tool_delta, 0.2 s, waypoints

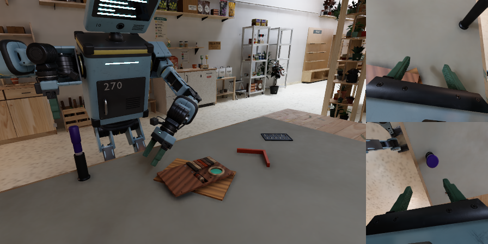R -476 191 734, 0 100 0, 49 0 -87, 76. L -143 386 727, -56 76 -33, -50 1 87, 81. Base. Camera 472, -1 31 95, 100 3 0

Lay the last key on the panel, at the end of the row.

R499502502500500500523 L500500500
